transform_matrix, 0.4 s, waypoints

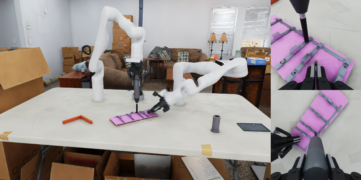R 347 32 235, -1 0 -100, -26 -97 0, 37. L 346 125 39, -20 -77 -61, -97 26 0, 2. Camera 1583 190 542, -95 -13 -28, -13 99 0
right matrix: 0.966 -0.260 -0.005 0.347 -0.260 -0.966 0.002 0.032 -0.006 -0.001 -1.000 0.235; gripper: 0.037
left matrix: -0.157 -0.966 -0.204 0.346 -0.589 0.257 -0.766 0.125 0.793 -0.001 -0.609 0.039; gripper: 0.002

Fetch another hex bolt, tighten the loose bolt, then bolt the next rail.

right matrix: 0.965 -0.261 -0.003 0.346 -0.261 -0.965 0.000 0.032 -0.003 0.001 -1.000 0.227; gripper: 0.000
left matrix: -0.156 -0.967 -0.204 0.346 -0.594 0.256 -0.763 0.125 0.790 0.002 -0.614 0.035; gripper: 0.000
